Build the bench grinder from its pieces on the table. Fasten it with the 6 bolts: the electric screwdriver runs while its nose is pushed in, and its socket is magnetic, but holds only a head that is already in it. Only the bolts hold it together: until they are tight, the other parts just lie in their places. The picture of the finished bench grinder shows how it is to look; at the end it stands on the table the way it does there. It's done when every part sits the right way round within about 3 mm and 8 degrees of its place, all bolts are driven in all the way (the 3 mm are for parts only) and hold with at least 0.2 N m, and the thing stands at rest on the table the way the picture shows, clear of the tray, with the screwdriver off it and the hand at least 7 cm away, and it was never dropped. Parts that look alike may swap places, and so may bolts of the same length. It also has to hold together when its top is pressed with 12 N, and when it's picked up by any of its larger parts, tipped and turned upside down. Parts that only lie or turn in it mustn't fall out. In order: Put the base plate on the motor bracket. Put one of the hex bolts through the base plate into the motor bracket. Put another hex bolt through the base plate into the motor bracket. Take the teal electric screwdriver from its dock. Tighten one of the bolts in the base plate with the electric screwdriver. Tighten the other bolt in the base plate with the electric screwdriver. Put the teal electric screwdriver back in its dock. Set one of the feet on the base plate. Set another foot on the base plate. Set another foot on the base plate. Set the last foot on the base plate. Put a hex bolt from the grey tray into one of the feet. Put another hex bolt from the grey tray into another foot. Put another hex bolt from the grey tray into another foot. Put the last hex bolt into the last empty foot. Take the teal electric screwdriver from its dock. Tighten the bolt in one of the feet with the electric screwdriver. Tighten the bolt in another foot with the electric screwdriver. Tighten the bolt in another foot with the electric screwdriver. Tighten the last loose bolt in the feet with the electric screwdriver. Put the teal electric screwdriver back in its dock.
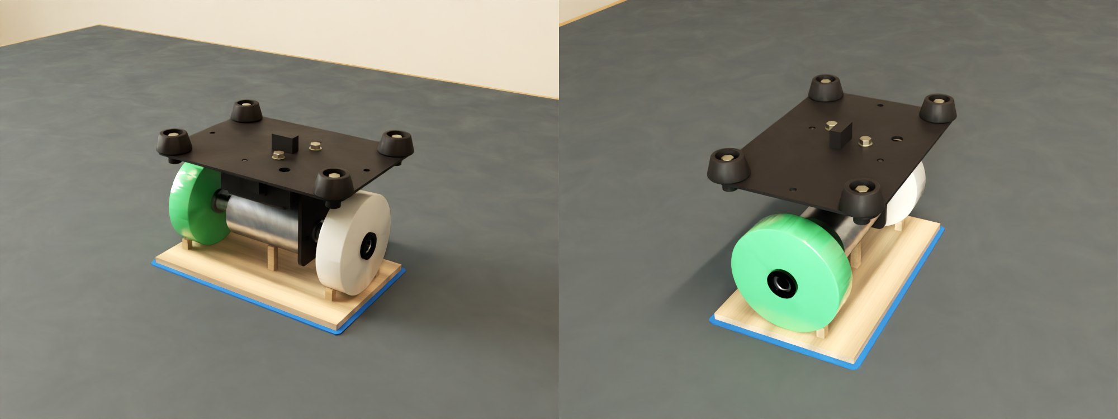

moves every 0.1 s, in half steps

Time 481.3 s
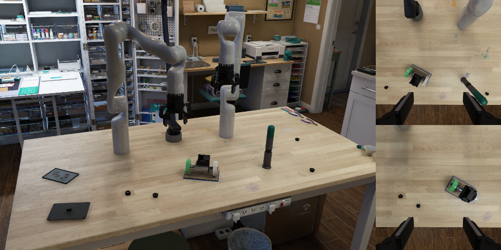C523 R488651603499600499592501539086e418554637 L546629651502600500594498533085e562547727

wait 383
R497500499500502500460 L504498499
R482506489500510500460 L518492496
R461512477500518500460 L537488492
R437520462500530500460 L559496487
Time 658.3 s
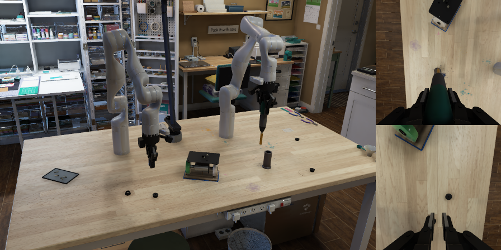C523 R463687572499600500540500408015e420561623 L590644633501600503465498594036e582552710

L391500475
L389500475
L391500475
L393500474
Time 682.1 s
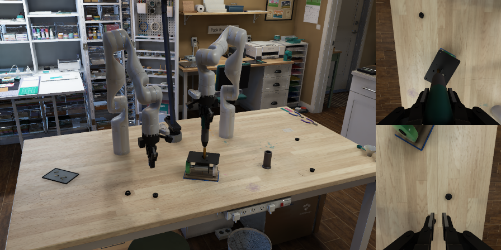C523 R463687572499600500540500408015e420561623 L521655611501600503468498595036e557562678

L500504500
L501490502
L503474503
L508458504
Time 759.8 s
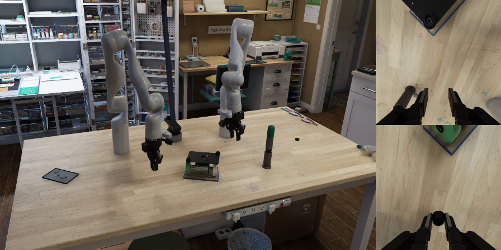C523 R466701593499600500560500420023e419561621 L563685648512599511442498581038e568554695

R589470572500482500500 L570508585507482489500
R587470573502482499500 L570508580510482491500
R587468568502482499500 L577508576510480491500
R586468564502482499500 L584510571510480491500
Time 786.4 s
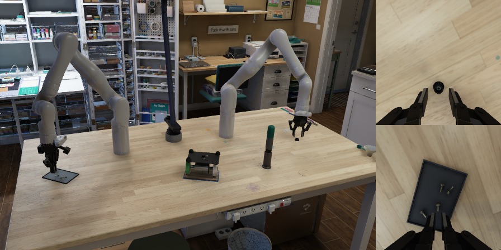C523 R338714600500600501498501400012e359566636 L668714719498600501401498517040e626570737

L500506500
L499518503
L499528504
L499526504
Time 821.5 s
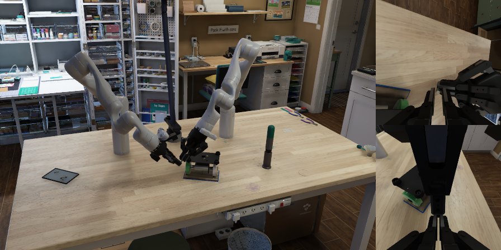C523 R492691584565571526539498408003e386583596 L495687589445581479424441474014e571575661

hold
hold
hold
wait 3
L500500500500500500486
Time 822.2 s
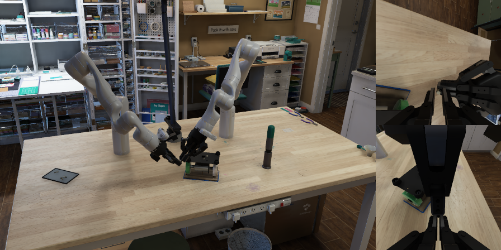C523 R492691584565571526539498408003e386583596 L495687589445581478424441474014e571576661

hold
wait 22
R500500500500500500509
hold
hold
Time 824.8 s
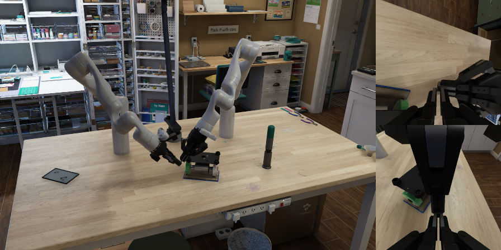C523 R492691584565571526539498408003e386583596 L495687589445581478424441474006e571576661

hold
hold
hold
hold
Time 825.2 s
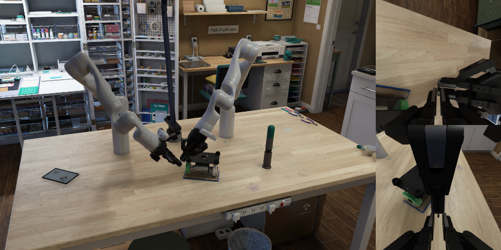C523 R492691584565571526539498408015e386583596 L495687589445581478424441474006e571576661

hold
R489496497 L505492503
R468492492499500504500 L517478507
R446494495494500515500 L534472520502500493500
R431502508488500529500 L553482540508500480500
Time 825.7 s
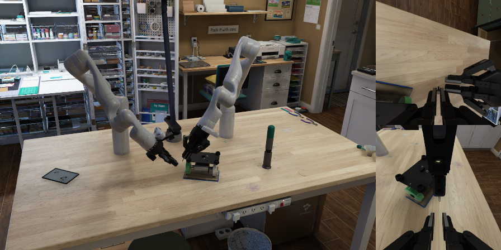C523 R488690583564573525539498408015e385580599 L498684590445581478424441474006e572572665

R423510521485498543500 L564494555512500473500
R418514525480500549500 L574498560512500467500
R414518528479500551500 L579500561514500464500
R411518531479500553500 L575500564515500463500
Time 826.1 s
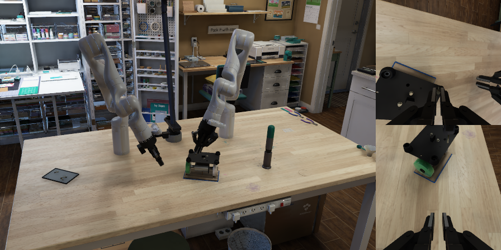C523 R469693588536592514539499408015e398563617 L514683602464592486413462469006e565564675

R411516529481504550500 L573500562515500463500
R409514525483510545500 L568498560514502466500
R409516523487520538496 L564500555512502467500
R406514522492534526500 L561506552512500471500
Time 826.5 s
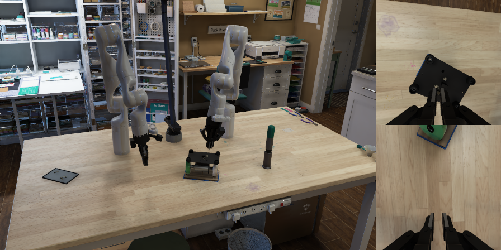C523 R450697593506600502532500405015e411556631 L528682615487599495407486467006e558560681

R404512521497546516500 L553512546509500476500
R408508515498552507506 L540518533506500485500
R414506513499554504514 L526518521
R414504513501554502500 L511510509
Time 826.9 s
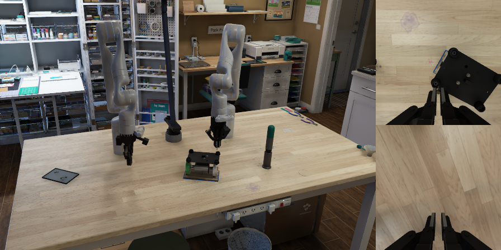C523 R433699596500600500502500400011e409553638 L536685621497600499406497467006e557559683

R414506513500554500500
R413508511500554500488
R416508513500554500500
R417506510500554500500
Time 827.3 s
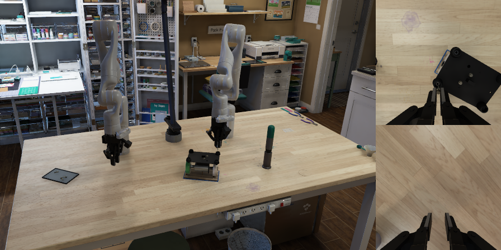C523 R411701599500600500459500409018e404552641 L537686622498600499406498467006e557559683

R416508515501554502500
R416506513501552502500
R415508515500552500500
R416508513500554500500
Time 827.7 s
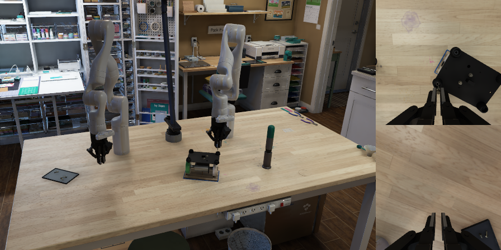C523 R393702602501600500427501431011e399552641 L537686622498600499406498467006e557559683

R416508515501554502500
R415506511501554502500
R413506511500554500500
R413506511500554500500
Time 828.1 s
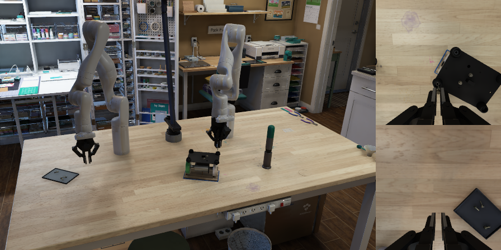C523 R374704606501600501406501465011e393553639 L537686622498600499406498467006e557559683

R415506515501552502500
R414506513501554502500
R414506513501554502500
R413506510500554500500
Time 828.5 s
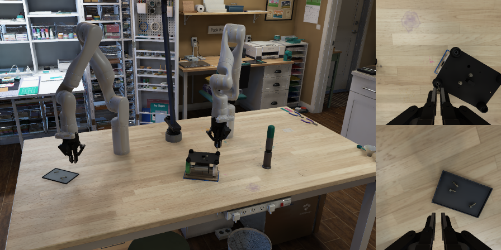C523 R355705610500600500400500504011e386556636 L537686622498600499406498467006e557559683

R415508511500552500500
R416510513500554500500
R424516512501552502500
R446528509501548502500e469526464
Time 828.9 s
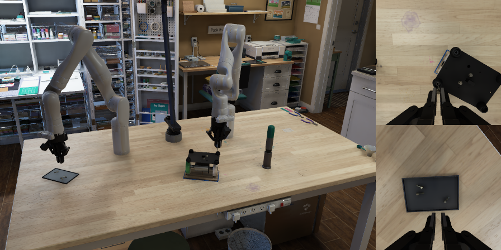C523 R338707613501600500409501541011e377560632 L537686622498600499406498467006e557559683

R474536504500542500500
R490534503500532500500
R496524501499522503500
R501514502
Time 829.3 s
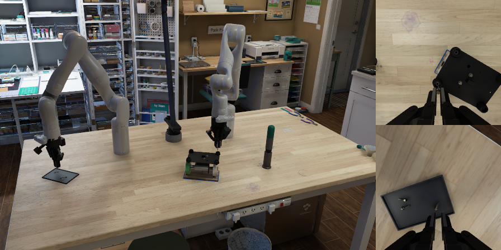C523 R334714615501600500422500562011e373564626 L537686622498600499406498467006e557559683

R502504499
hold
hold
hold
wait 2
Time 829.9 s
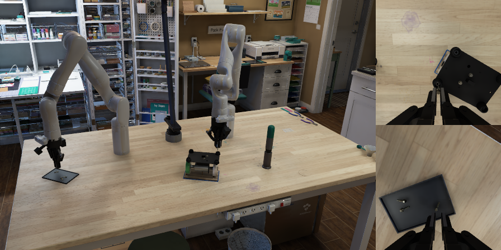C523 R335714615500600500422500563011e373564626 L537686622498600499406498467006e557559683

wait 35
L501506502
L503514503
L503520503
L503518501
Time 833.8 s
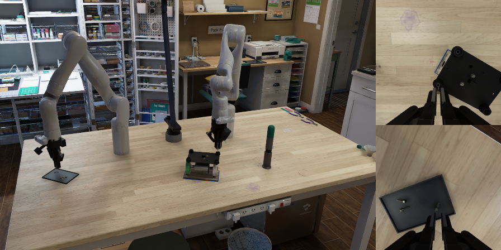C523 R335714615500600500422500563011e373564626 L537688622498600499406498467006e557560682

L502512499
L500506500
L500504500
L500506500
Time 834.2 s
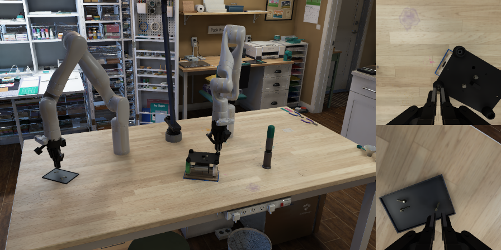C523 R335714615500600500422500563011e373564626 L538690622498600499406498467006e557560681

hold
hold
hold
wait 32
L500502500
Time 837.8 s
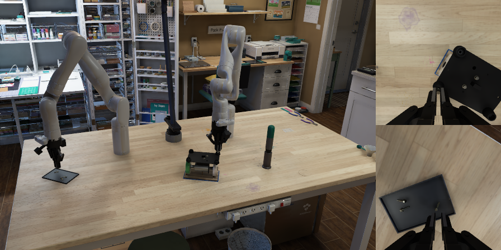C523 R335714615500600500422500563011e373564626 L538691622498600499406498467006e556560681

L500506500
L501508502
hold
L500500500500500500514
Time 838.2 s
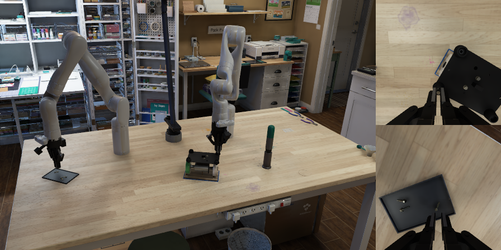C523 R335714615500600500422500563011e373564626 L538692623498600499406498467006e556561681

L500500500500500500507
hold
L500500500
hold
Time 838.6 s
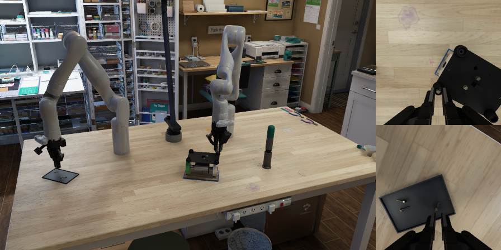C523 R335714615500600500422500563011e373564626 L538692623498600499406498467013e556561681

hold
hold
hold
L498496501
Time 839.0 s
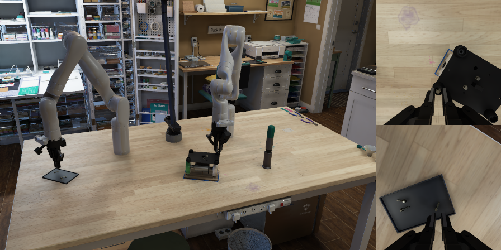C523 R335714615500600500422500563011e373564626 L538692623498600499406498467013e556561681

L497488499
L497480499
L497482499
L497488499
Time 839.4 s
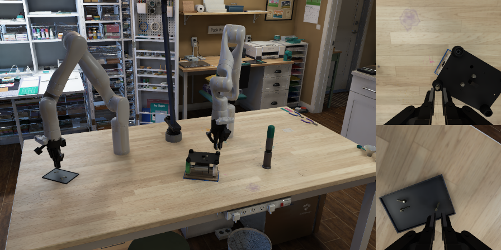C523 R335714615500600500422500563011e373564626 L537689622498600499406498467013e556560682

hold
L500498500
hold
hold
Le490500501
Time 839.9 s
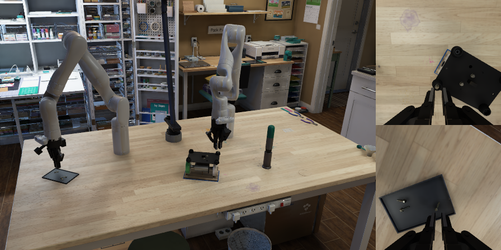C523 R335714615500600500422500563011e373564626 L537688622498600499406498467013e556560682

hold
hold
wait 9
R500500500500498500500
R499500498500488500500
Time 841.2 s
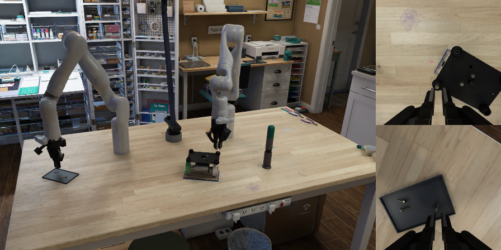C523 R335714615500600500422500563011e372564626 L537688622498600499406498467013e555560683

R499500498500474500500
R499500496500462500500
R499500496500452500500
R497498497500448500500
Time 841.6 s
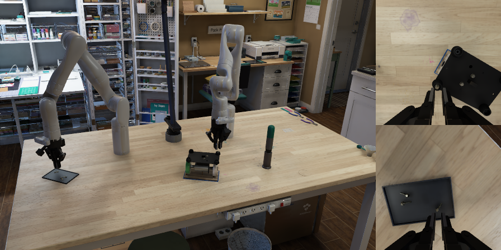C523 R335714614500600500411500545011e371564628 L537688622498600499406498467013e555560683

R496498495500446500500
R494498496500446500500
R497500497500446500500
R497500499500446500500
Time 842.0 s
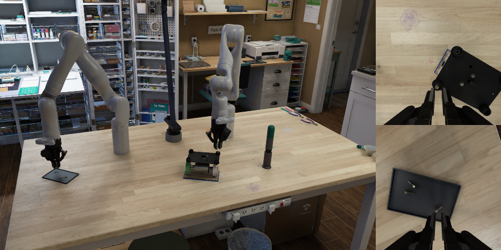C523 R334714612500600501400500502011e368564631 L537688622498600499406498467013e555560683

R499500496500446500500
R497500497500446500500
R497500499500446500500
R497500499500446500500
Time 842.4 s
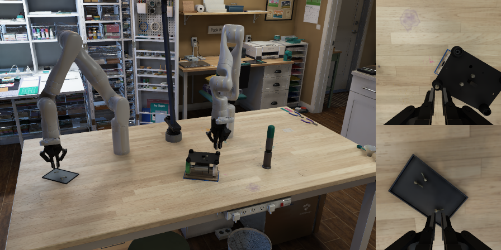C523 R334714610500600501407500463011e365564634 L537688622498600499406498467013e555560683

R497500497499448498500
R497500497499448498500
R497500497500446500500
R499500496500446500500
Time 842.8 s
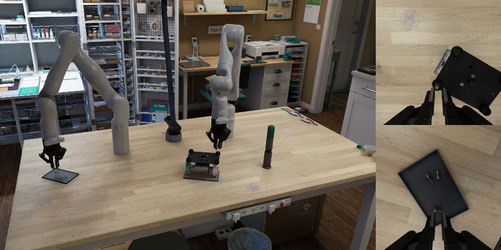C523 R334714609500600501428500430011e361564637 L537688622498600499406498467013e555560683

R497500497500446500500
R497502499500446500500
R497502499500446500500
R499502498500446500500
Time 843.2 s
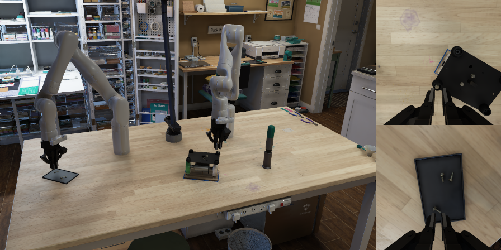C523 R335714608500600501461500408011e358565641 L537688622498600499406498467013e555560683

R499500496500446500500
R499500496500446500500e488504508
R497498497500448500500
R497498497500446500500
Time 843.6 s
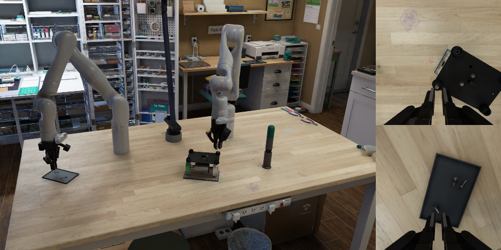C523 R335714607499600500500500400011e355565643 L537688622498600499406498467013e555560683

R497500497500448500500
R497500497500450500500
R497500499502456499500
R497500499500468500500
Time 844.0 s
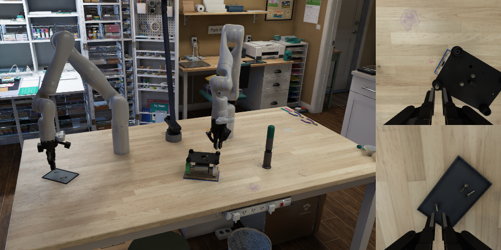C523 R336714607499600501535501407011e351566646 L537688622498600499406498467013e555560683

R499502498500480500500
hold
R500500500
hold
hold
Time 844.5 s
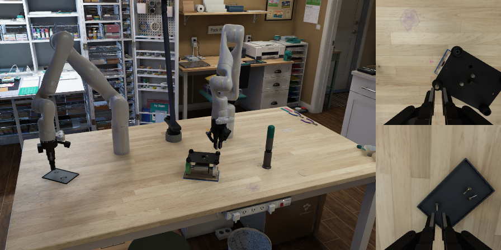C523 R336714607499600501544501410011e350567647 L537688622498600499406498467013e555560683

R500500500
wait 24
R500506500500498500500
R499520503500496500500
R499530504500494500500
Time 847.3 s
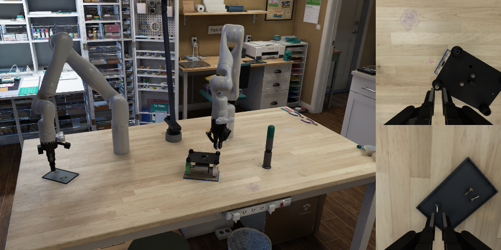C523 R335716607499600500545501411011e349568646 L537688622498600499406498467013e555560683

R501530502
R502522499500498500500
hold
hold
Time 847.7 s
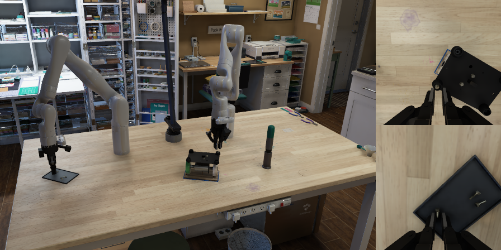C523 R336720608499600501547501411011e347570644 L537688622498600499406498467013e555560683

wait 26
R500500500500500500495
R500500500500500500495
R500500500500500500495
R498502501500500500491
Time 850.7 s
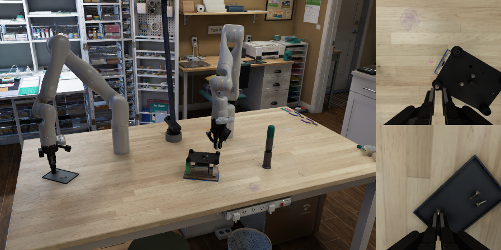C523 R336720608499600501546501411003e347570644 L537688622498600499406498467013e555560683

hold
R500500500
R503490501 L494498494499500503500
R507470502 L482494483498500507500
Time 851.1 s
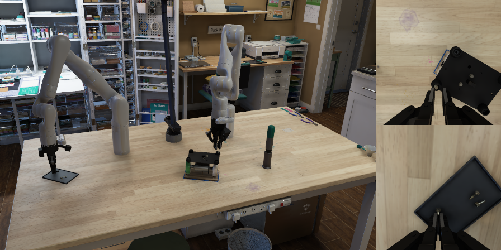C523 R336719608499600501546501411003e347570644 L536688621496600499406496467013e555560683

R527458500501500497500 L464488468494500515500
R562464497503500495500 L450484455492500521500
R589476496504502492500 L440480446490500526500
R603482494504502492500 L437478443488500529500
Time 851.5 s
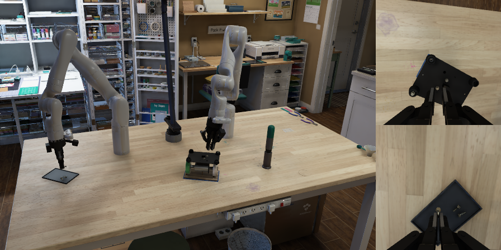C523 R349712607502600502545501411003e355564646 L525684612481598493408480467013e558561680

R608484494505502490500 L434474439489500531500
R611484498505500490500 L431474438489500531500
R609484498505502490500 L430476441487500532500
R611484499503502489500 L432478440487500532500
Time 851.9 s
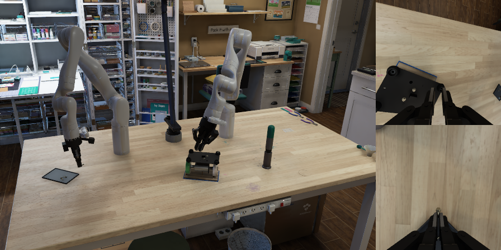C523 R372709606509599505544501410003e363561643 L511679600461591485414458470013e563564675

R611484498503502489500 L438488445488500529500
R608486496503502491500 L442504452490500526500
R606488495505502490500 L453520465492500521500
R604488496505500488500 L468526479495498516500
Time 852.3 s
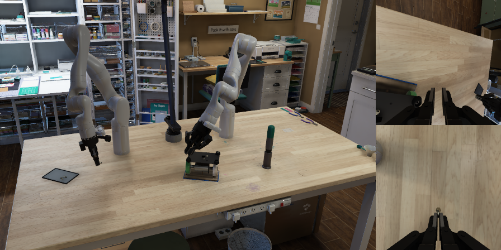C523 R395706606515598508543501410003e371559640 L500680590447582480422443473013e568570668

R606490495503500489500 L480520492495498510500
R608492494503502491500 L491510499
R608492494503502491500
R608488494503502489500
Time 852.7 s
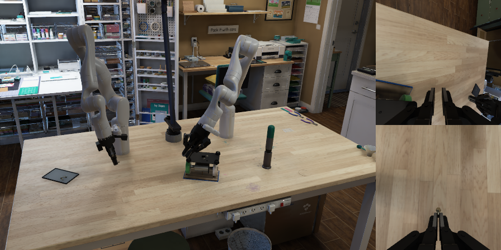C523 R417704605522597510542500409003e377558635 L498682590445580478424441474013e570572665

R608486496505502488500
R608486496505502488500
R608486496503502491500
R610488496503502491500
